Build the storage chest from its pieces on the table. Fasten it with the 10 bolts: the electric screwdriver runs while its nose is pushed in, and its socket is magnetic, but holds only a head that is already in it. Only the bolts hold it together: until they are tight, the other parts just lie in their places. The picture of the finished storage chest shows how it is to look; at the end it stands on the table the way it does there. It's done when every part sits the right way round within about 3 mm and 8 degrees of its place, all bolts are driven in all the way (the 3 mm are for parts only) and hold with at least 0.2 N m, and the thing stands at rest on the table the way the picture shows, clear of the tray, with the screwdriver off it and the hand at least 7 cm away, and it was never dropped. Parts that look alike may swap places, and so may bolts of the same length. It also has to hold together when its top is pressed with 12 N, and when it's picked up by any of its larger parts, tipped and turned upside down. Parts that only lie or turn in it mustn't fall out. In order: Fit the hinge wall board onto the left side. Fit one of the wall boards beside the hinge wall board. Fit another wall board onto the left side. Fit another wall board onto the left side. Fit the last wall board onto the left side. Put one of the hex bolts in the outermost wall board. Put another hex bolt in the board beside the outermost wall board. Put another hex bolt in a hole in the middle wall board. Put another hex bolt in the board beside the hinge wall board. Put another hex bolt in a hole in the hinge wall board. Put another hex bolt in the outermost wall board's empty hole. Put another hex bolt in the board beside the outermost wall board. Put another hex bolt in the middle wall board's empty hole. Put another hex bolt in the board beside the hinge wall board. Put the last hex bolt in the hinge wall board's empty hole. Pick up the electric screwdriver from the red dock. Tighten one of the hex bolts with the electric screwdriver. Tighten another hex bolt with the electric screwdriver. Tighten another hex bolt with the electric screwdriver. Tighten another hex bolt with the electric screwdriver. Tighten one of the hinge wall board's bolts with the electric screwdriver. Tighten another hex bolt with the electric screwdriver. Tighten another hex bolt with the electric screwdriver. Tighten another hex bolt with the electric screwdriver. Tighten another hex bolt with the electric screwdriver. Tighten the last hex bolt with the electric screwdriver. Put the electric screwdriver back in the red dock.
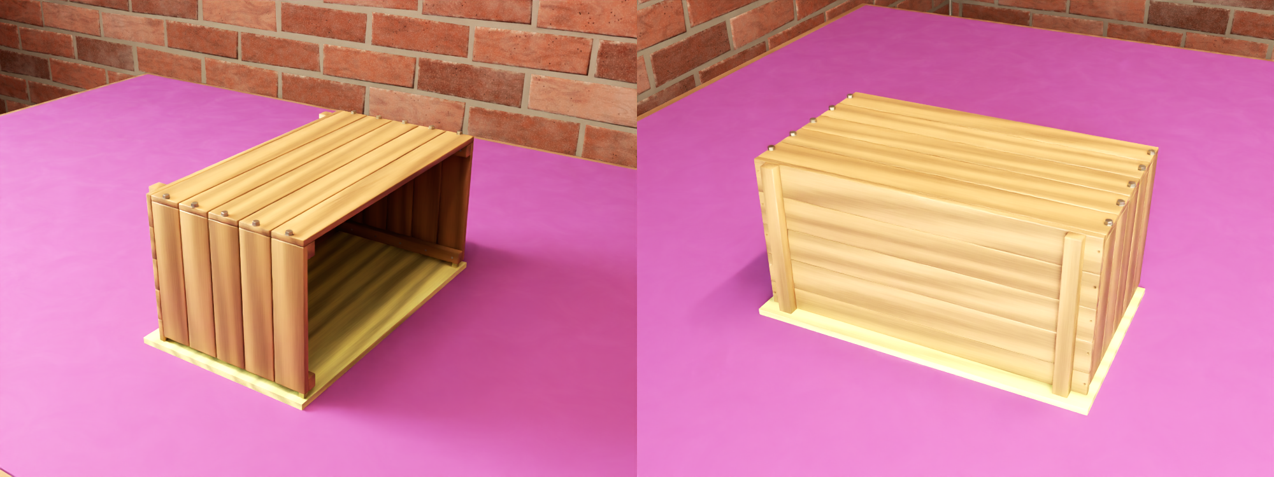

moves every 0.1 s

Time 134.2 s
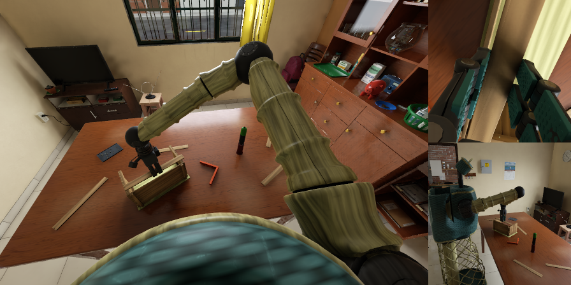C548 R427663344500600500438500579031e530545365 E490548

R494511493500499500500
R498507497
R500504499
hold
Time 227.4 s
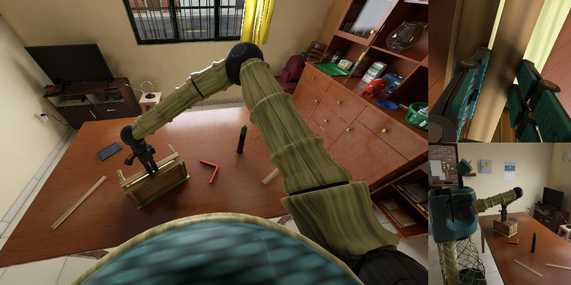C548 R420664350500600500438500578031e523545363 E490548

R500500500499500499500
R499501500497500497500
R500502501494500496500
R501503501492500494500
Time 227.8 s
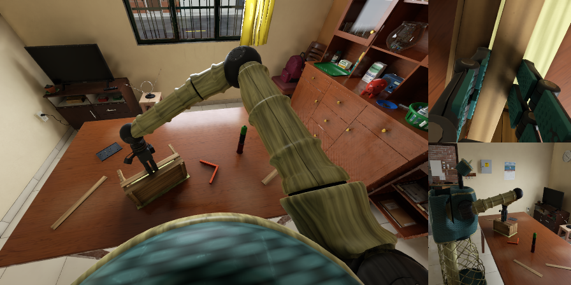C548 R420664350504600494438507578031e522547364 E490548

R501503501493500495500
R501503500497500497500
R500502500
R501502499500500499500
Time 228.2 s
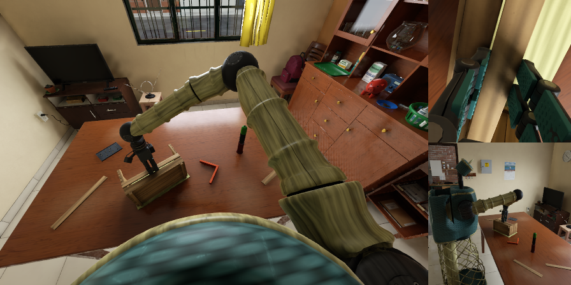C548 R421665350508599490438513578031e521551364 E490548

hold
hold
hold
hold
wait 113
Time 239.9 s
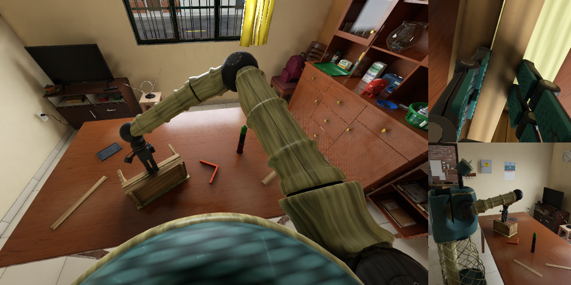C548 R421666350509599489439514578031e521551364 E490548

R500500500500500500514
R500500500500500500512
hold
hold
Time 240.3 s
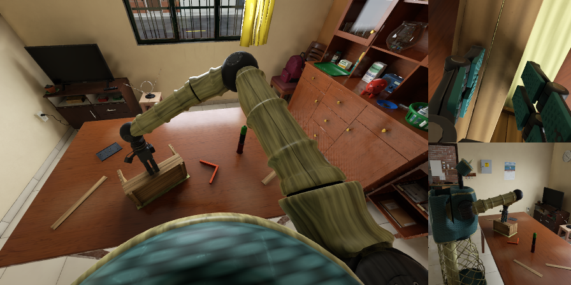C548 R421666350509599489439514578043e521551364 E490548

hold
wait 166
R500498500
R502495500
R507491501
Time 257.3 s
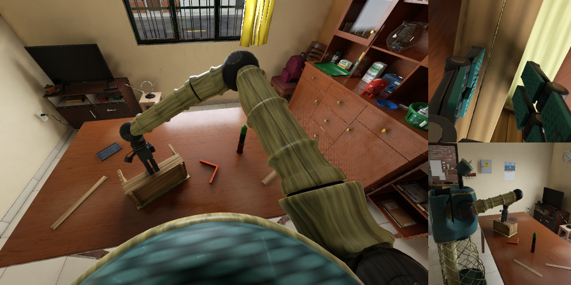C548 R421665350509599489439514578043e521550364 E490548

R515487502e518492502
R524485503500500501500
R534485503
R541487504501500501529e540483503
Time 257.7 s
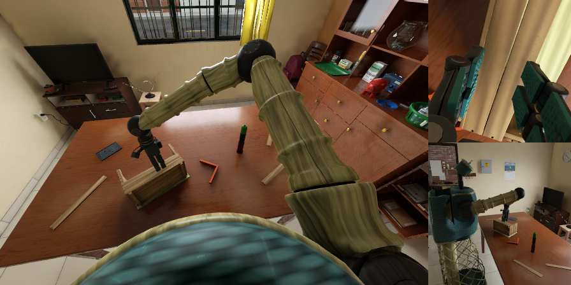C548 R431658351508599490438513578043e532544365 E490548

R547492505
R551496507501499500500e547490502
R553498508
R553499507500500500500e550493499
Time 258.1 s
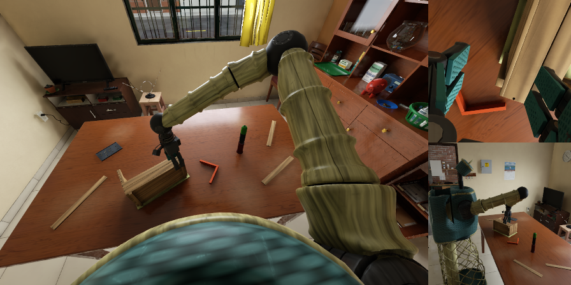C548 R452657354507599491438511577072e552539366 E490548

R553499506500500500500
R553501505501500500500e551495494
R552502505
R551502506500500500500e548497491
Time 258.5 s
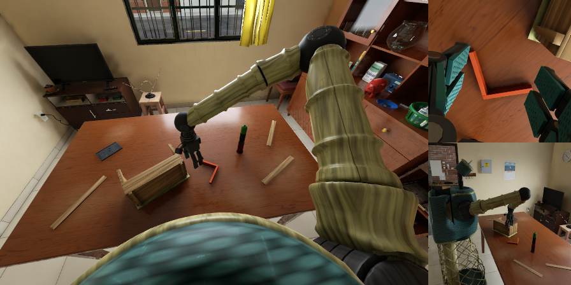C548 R478656357506600493438509578072e574536364 E490548

R551500506
R551502505501500500500e549499487
R551504506
R552506506501500500500e550504483
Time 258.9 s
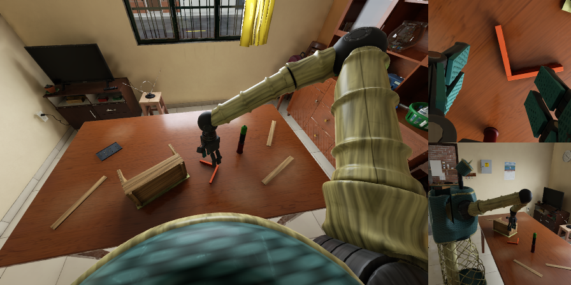C548 R500658360504600494437508578072e596536358 E490548

R552505506
R552504506501499500500e550504478
R550504506
R550506507501500500500e545507476
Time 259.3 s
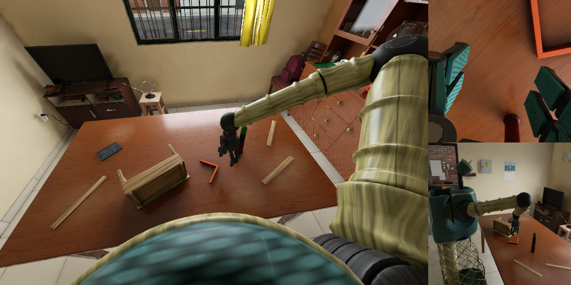C548 R520660363504600495437506577072e618538349 E490548

R549506508
R550507508501500500500e544510472
R551508507
R552509507501500500500e542513468
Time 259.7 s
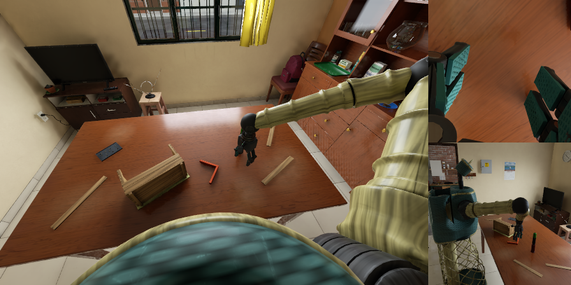C548 R544664367502600496437504577072e637542337 E490548

R553510507
R553510507501500500500e539516464
R551510507501500500500
R550510507501500500500e532518465
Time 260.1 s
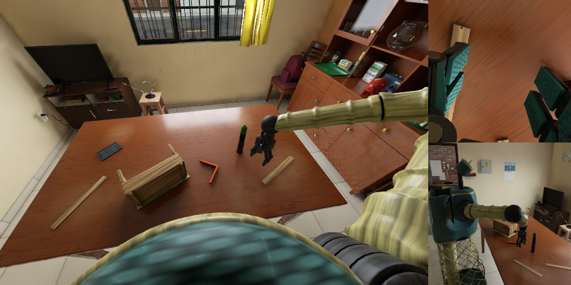C548 R567668370501600497436503577072e654549322 E490548

R549512507
R548515506501500500500
R548518506e524521468
R547518506502500500500
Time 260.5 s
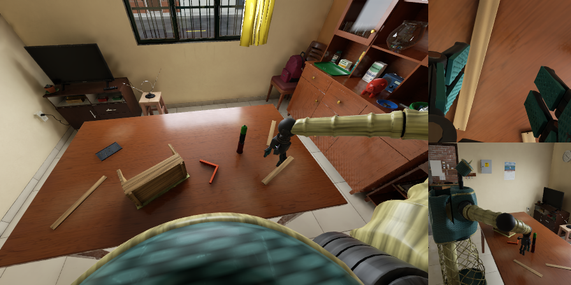C548 R586674373500600498436501577072e667557307 E490548

R543517505
R535516505
R527516504
R518513502
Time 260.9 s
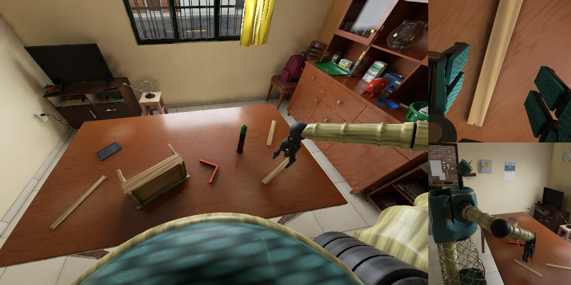C548 R603682375500600500436500577072e672563298 E490548

R510511500
R504509500501499500500
R501505500
R499502500
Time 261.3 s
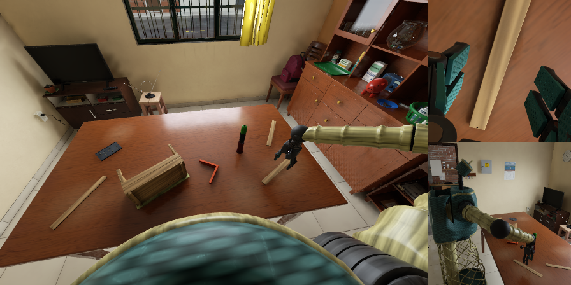C548 R605685375499600500436500577072e672564298 E490548

hold
hold
hold
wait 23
R500500500500500500471
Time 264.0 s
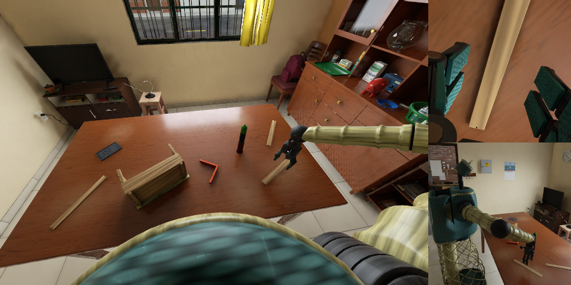C548 R604686375500600500436499577072e672564298 E490548

R500503500
R499507500
R499514500
R499521500e494502514
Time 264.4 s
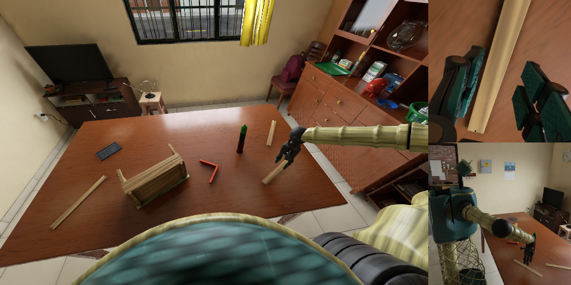C548 R605689375500600500436500577043e671564301 E490548

R499524500500501500500
R501525499
R501522500
R501516501
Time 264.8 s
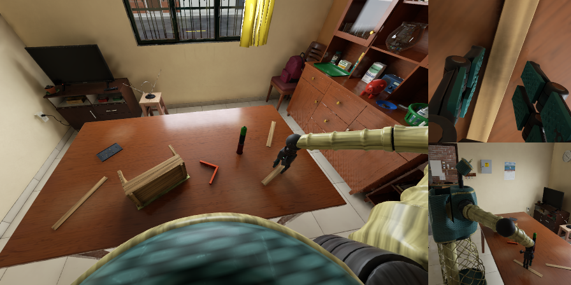C548 R605702375500600500436500577043e667567307 E490548

R500512501
R499508500
R499505500
R499502499
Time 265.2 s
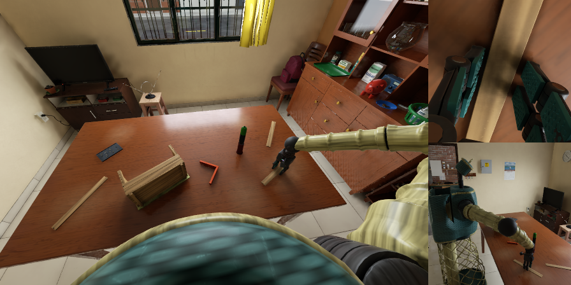C548 R605706376500600500436500577044e666567310 E490548

R499501499
hold
hold
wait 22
R499500499
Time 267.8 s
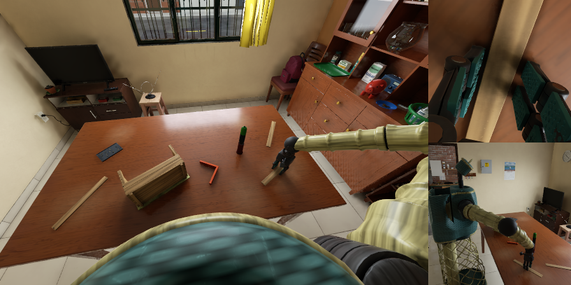C548 R605706376500600500436500577043e666567311 E490548

R499498499500500500484
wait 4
R499499500500500500496
hold
hold
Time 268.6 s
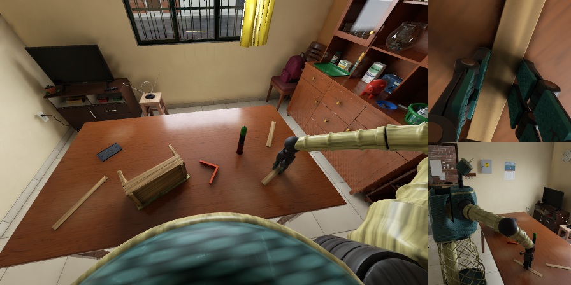C548 R604705376500600500436500577031e666567310 E490548

hold
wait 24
R498495499
R495489499
R490481498
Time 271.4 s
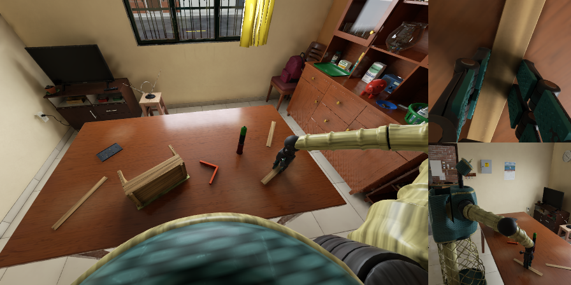C548 R604703376500600500436500577031e666567310 E490548

R483474496
R473467496e501491497
R465462497
R462461498
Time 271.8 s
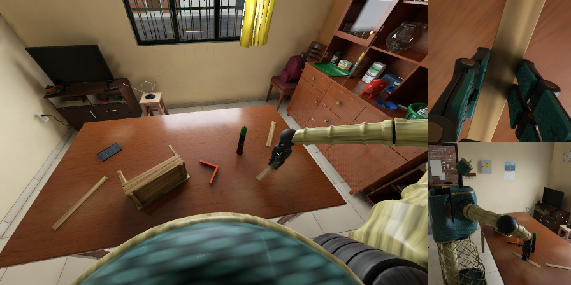C548 R591688374500600501436500577031e666562309 E490548

R460461498
R460462495e491485511
R461463493
R460465494
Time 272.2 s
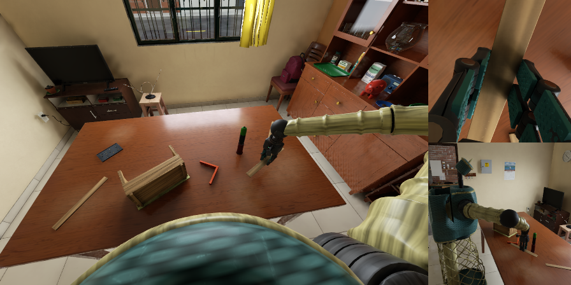C548 R577674372500600500436500577031e662556313 E490548

R457466496
R455469497e477480523
R452471499
R451475497
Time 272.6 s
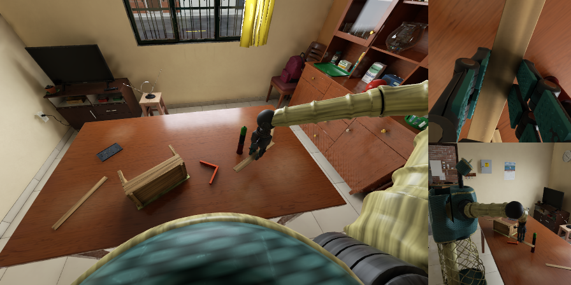C548 R558660371500600500436500577031e652546323 E490548

R450477496e468480527
R449480494500501501500
R448481494e463483528
R448484494
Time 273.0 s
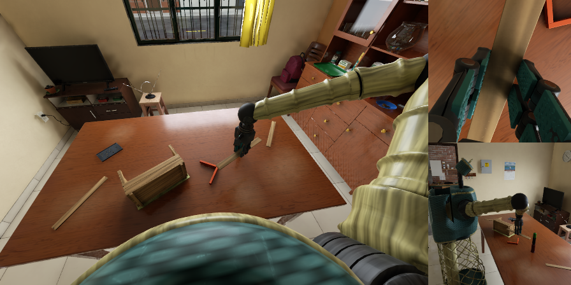C548 R533650368500600500437500578031e636537335 E490548

R448488494e458486527
R447492495
R447495496e453492527
R445497497e451495527
